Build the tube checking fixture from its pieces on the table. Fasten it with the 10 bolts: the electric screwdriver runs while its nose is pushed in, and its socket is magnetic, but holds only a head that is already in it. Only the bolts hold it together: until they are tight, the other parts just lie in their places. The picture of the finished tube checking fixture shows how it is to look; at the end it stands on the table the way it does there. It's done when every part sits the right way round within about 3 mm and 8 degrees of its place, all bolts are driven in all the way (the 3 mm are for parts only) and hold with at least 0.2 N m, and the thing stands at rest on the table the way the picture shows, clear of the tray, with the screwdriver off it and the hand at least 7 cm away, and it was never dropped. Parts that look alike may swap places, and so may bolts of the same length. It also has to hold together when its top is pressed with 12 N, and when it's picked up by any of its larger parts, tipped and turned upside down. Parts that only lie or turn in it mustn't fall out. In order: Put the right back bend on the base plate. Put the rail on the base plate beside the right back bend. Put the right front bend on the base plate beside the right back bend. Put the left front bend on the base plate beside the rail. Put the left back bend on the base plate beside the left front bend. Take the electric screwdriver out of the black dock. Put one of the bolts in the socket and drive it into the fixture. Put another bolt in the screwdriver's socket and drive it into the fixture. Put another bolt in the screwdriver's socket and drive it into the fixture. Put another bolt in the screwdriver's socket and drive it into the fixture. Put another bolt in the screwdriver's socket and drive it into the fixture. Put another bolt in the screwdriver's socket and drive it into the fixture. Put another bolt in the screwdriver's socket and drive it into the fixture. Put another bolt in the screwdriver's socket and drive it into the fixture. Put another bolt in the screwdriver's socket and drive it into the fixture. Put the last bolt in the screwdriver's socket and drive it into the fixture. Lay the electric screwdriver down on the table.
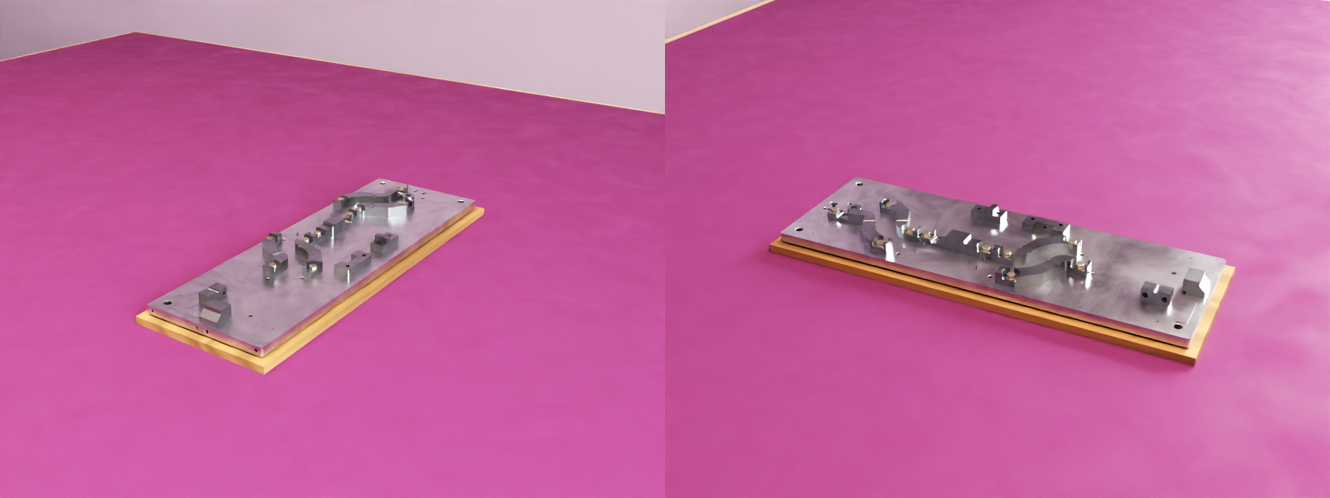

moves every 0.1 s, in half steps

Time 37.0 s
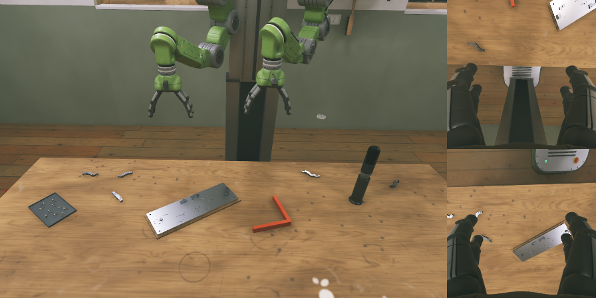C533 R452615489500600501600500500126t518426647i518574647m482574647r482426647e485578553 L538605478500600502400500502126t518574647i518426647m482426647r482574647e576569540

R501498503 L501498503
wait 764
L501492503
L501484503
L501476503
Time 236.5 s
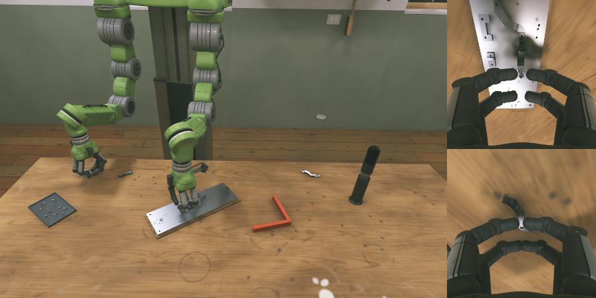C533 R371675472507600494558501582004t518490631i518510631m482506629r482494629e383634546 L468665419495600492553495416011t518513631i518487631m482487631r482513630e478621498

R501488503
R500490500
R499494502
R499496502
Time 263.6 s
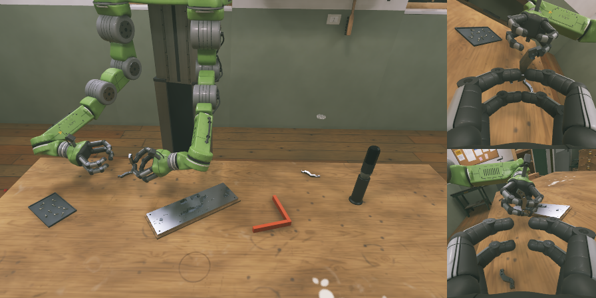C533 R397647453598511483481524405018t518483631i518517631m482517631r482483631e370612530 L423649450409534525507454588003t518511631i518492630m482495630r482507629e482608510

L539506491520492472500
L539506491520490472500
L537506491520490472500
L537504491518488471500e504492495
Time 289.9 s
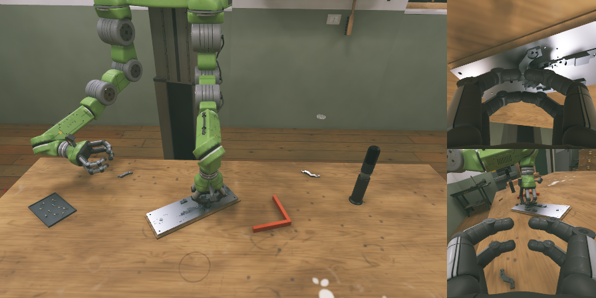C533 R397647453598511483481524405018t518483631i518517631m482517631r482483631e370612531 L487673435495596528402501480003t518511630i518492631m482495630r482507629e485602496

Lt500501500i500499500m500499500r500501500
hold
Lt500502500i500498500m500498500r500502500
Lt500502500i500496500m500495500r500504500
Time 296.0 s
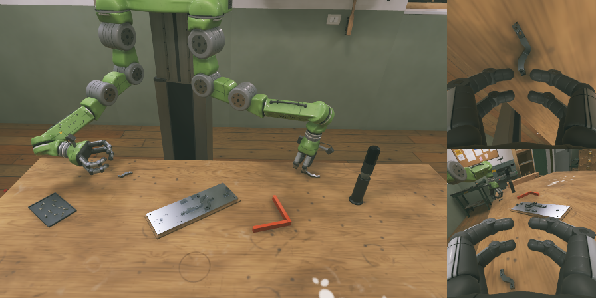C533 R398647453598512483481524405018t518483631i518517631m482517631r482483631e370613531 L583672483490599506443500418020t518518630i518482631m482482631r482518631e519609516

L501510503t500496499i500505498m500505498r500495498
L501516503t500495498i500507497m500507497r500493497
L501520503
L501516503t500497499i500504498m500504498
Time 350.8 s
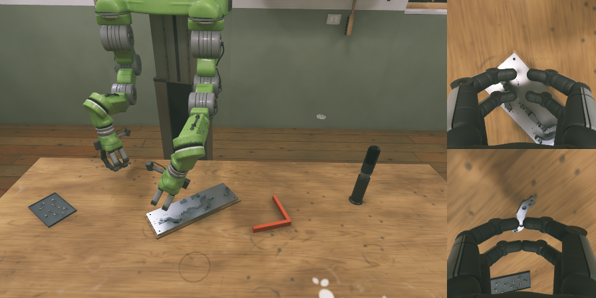C533 R399664463513598489575482436004t518490631i518510631m482506629r482494629e387621548 L448658419458590514521495598013t518514631i518486631m482486631r482514631e480607488

R502482486495518472500 L465486528504510535500t500501500i500499500r500502500
R502486486496518470500 L465486528503510537500t500501500i500499500r500501500
R502488486497518468500 L464486525504508535500t500501500i500499500m500499500r500501500
R504488486499518469500 L464486525502508534500t500501500i500499500r500501500
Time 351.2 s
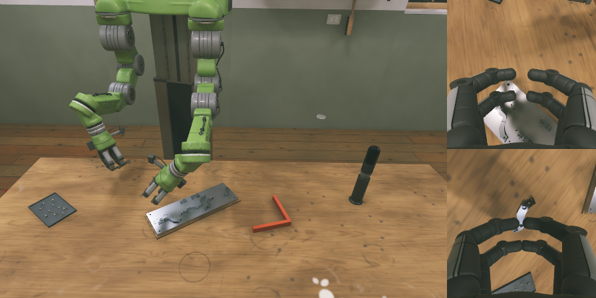C533 R400660460534593484559466427004t518490631i518510631m482506629r482494629e386620547 L440655425437576519528500596015t518515631i518485631m482484631r482515631e482608490

R503488484499518469500 L464486525501508536500t500501500i500498500
R505490485500518467500 L464486525501508536500t500501500i500499500r500501500
R505490485502516468500 L464486525501508536500t500501500i500499500m500499500r500501500
R502490486502516468500 L463486527501506536500t500501500
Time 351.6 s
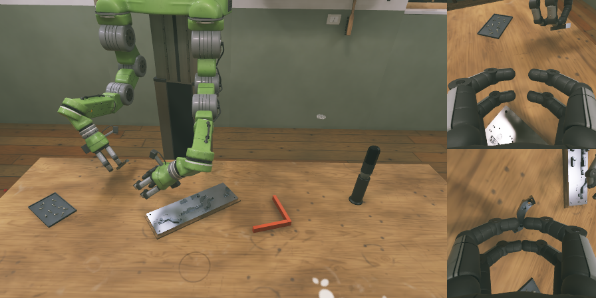C533 R401657455552583480540455420004t518490631i518510631m482506629r482494629e384620545 L431652430421557523533508594017t518516631i518484631m482484631r482516631e482610492

R500490485503516469500 L463486527499504537500t500501500i500499500m500498500r500501500
R503488484504514467500 L463484527499504537500t500501500e499526513
R503488484504514467500 L463486527499504535500t500501500i500499500r500501500
R503488484504514467500 L462486525499504535500
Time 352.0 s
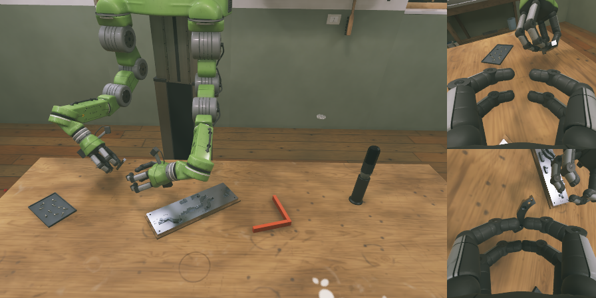C533 R402655451569569476519451415004t518490631i518510631m482506629r482494629e381620543 L423648435410535524532518593019t518517631i518483631m482482631r482517631e482615496

R505488485506514468500 L462488525498504534500
R505490485507512466500 L463492523497502530500
R505492485507510466500 L465496519498502523500
R506490483507510466500 L467498516500502515500
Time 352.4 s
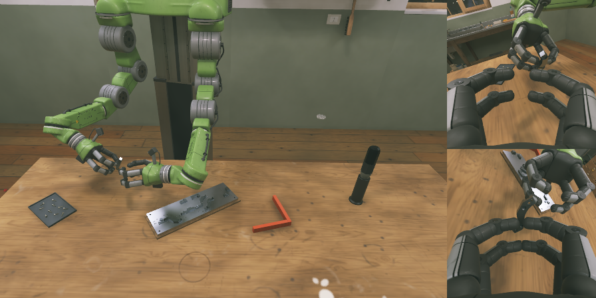C533 R403652447582551473499454411003t518490631i518510631m482506629r482494629e379620540 L415646439405517526530525592019t518518631i518482631m482482631r482518631e480618498

R504488482509510467500 L471498511500500509500
R505490485509508467500 L479500508
R505490485509506467500 L488502508
R504490486510506469500
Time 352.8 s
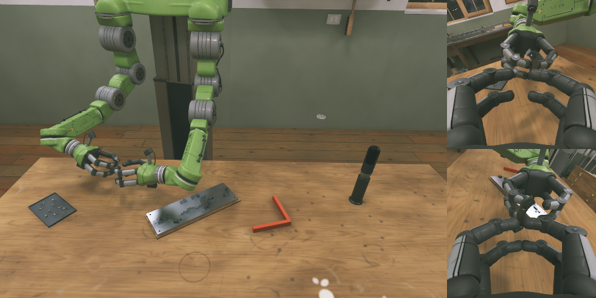C533 R404650443591531471484463409003t518490631i518510631m482506629r482494629e376621536 L411646441404515526529526592019t518518631i518482631m482482631r482518631e479620499

R503490488509506471500
R503492488507504475500
R504494491506502481500
R502494495505502485500
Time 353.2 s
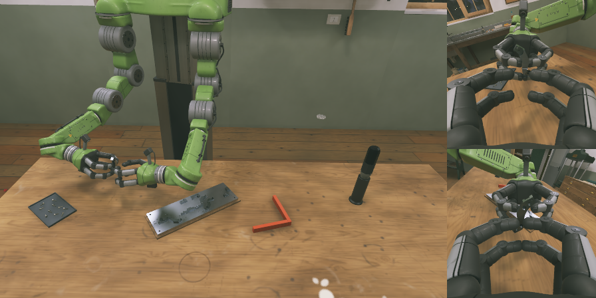C533 R405648440594517471476472407003t518490631i518510631m482506629r482494629e375621532 L411646440404515526529526592019t518518631i518482631m482482631r482518631e479620499

R502496496504502486500
R503496497502502490500
R503496497501500494500
hold
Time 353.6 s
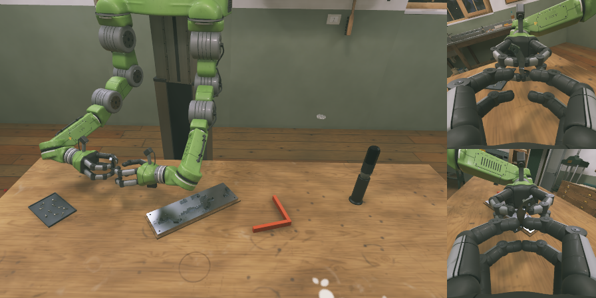C533 R405647439595512470474476407003t518490631i518510631m482506629r482494629e374621531 L411646441404515526529526592019t518518631i518482631m482482631r482518631e479620499

hold
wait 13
Ri500492495
hold
hold
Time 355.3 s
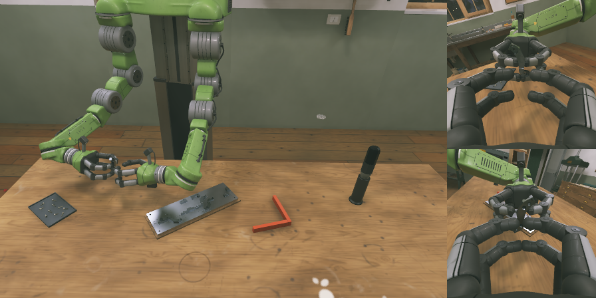C533 R405647439595512470474475407003t518490631i518510631m482506629r482494629e374621530 L411646441404515526529526592019t518518631i518482631m482482631r482518631e479620499

hold
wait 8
L498498504t500499500i500501499m500502499r500499499
L496496505499496502500
L490496507499494502500t500498500i500503499m500503499r500497499
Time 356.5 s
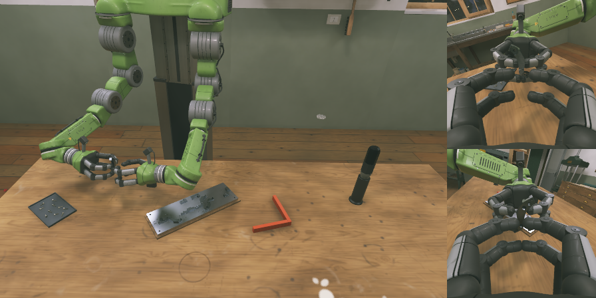C533 R405647439595512470474475407003t518490631i518510631m482506629r482494629e374621530 L410646441404514524527526593018t518517631i518483630m482483630r482517630e479620500

L485498509500494500500t500497499i500506498m500505498r500495498
L483498508500496500500t500496498i500506497m500506497r500494497
L486500507t500500501i500499501m500499501r500501501
L491498505t500502501
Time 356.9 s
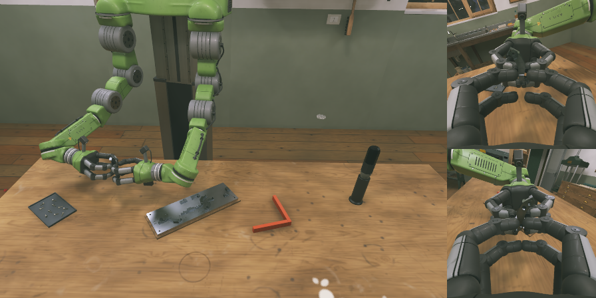C533 R405647439595512470474475407003t518490631i518510631m482506629r482494629e374621530 L407646442403514522525526593012t518514630i518487629m482487629r482513629e478621502

L494500504t500502501i500496502m500496502
Rt500504498 L497500503
hold
hold
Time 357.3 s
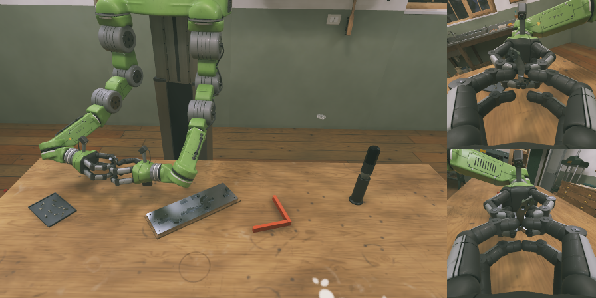C533 R405647439595512470474475407003t518490631i518509631m482506629r482494629e374621530 L406646442403514522525526593016t518516630i518484631m482484631r482516631e478621503

Ri500493496
Rt500505497
hold
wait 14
L500498500
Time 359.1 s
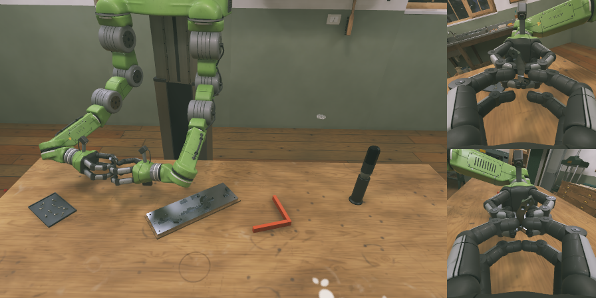C533 R405647439595512470474475407003t518490631i518509631m482506629r482494629e374621530 L406646442403514522525526593016t518516630i518484631m482484631r482516631e478621503

L498498499t500496500i500503500m500503500r500497500
Rt500505496 Lt500494500i500505500m500505500r500495500
Ri500494497 Lm500505500r500495500
L502498501t500496500i500505500m500505500r500495500
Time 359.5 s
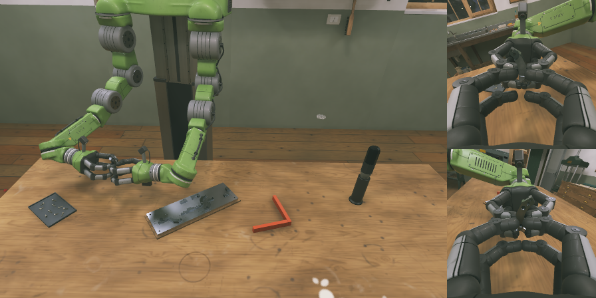C533 R405647439595512470474475407003t518490631i518509631m482506629r482494629e374621530 L406646442403514522525526593007t518511631i518488631m482488631r482512631e477621502

Lt500502500i500505500m500505500r500495500
Li500505500m500505500r500495500
Li500500499m500505500r500495500
Ri500493496 Lt500499499i500501499m500501499r500499499
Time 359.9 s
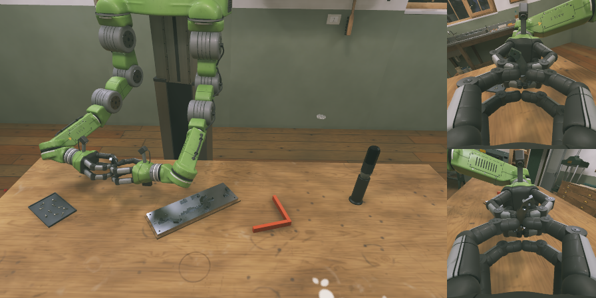C533 R405647439595512470474475407003t518490630i518510631m482506629r482494629e374621530 L406646441403514522525526593006t518513631i518491630m482493631r482507631e477621502

Lt500496498i500504497m500503497r500497497
Rt500504498 Lt500494498i500507497m500505496r500495496
hold
hold
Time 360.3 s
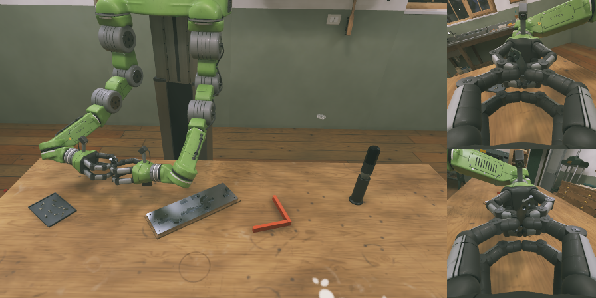C533 R405647439595512470474475407003t518490630i518510631m482506629r482494629e374621530 L406646442403514522525526593004t518511631i518491631m482494629r482506629e478621502

hold
hold
hold
hold
Li500508496
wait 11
Ri499492495
hold
hold
hold
hold
hold
hold
hold
hold
Li500508495
hold
Ri499492495
Ri499492495
Ri499492495
Ri499492495 Lt500496498
Ri499492495
Ri499492495
Ri499492495
Ri499492495
Ri499492495
Ri499492495
Ri499492495
Ri499492495
Ri499492495
Ri499492495
Ri499492495
Ri499492495
Ri499492495
Ri499492495
Ri499492495
Ri499492495
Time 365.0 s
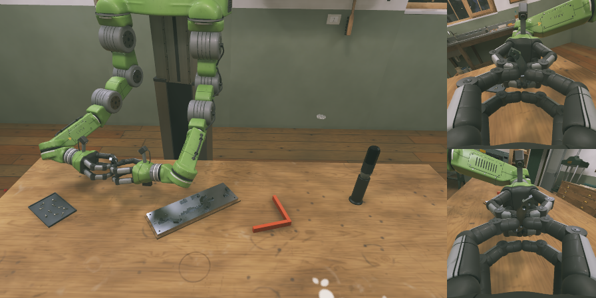C533 R405647439595511470474475407003t518490630i518510631m482506629r482494629e374621530 L406646442403514522525526593004t518511631i518491631m482494629r482506629e478621502

Ri499492495
Ri499492495
Ri499492495
Ri499492495
Ri499492495
Ri499492495
Rt500503499i499492495
Ri499492495
Ri499492495
Ri499492495
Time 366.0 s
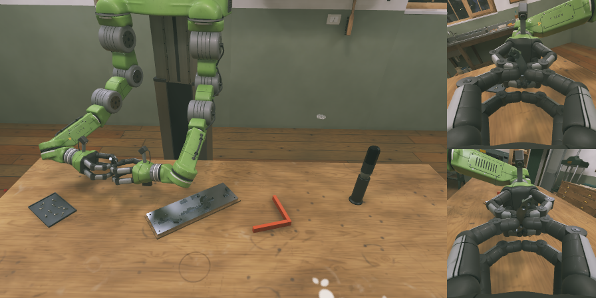C533 R405647439595511470474475407003t518490631i518509631m482506629r482494629e374621530 L406646442403514522525526593004t518511631i518491631m482494629r482506629e478621502

Rt500504498i499492495
Ri499492495
Ri499492495
Ri499492495
Ri499492495
Ri499492495
Ri499492495
Ri499492495
Ri499492495
Ri499492495
Ri499492495
Ri499492495
Ri499492495
Ri499492495
Ri499492495
Ri499492495
Ri499492495
Ri499492495
Rt500503499i499494497m500497499r500503499
Rt500501500i500498499m500499500r500501500
Rt500499500i500501500m500501500r500499500
Rt500498500i500502500m500501500r500499500
Rt500497500i500503500m500502500r500498500
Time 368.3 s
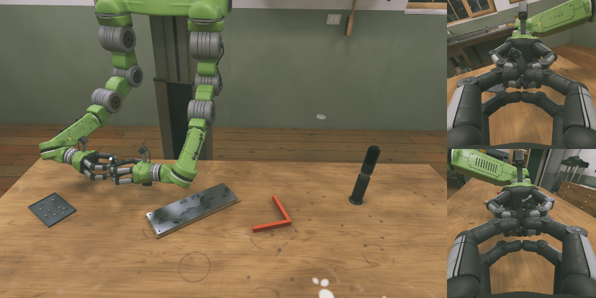C533 R405647439595511470474475407005t518489631i518510631m482507630r482493630e374621530 L406646442403514522525526593004t518511631i518491631m482494629r482506629e477621502

Rt500497500i500503500m500503500r500497500
Rt500494500i500506500m500508500r500492500
Rt500496500m500508500r500492500
Rt500497500
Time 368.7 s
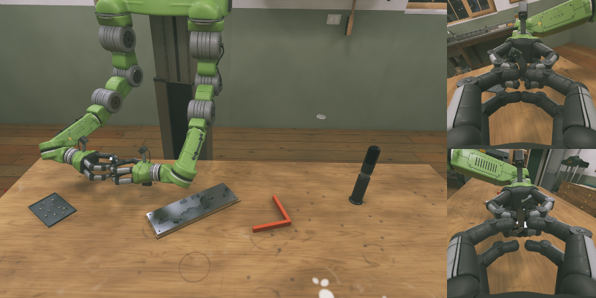C533 R405647439595512470474475407015t518484631i518515631m482513630r482487630e374621530 L406646442403514522525526593004t518511631i518491631m482494629r482506629e477621502

Rr500496501
Rm500502501
hold
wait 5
R498498504
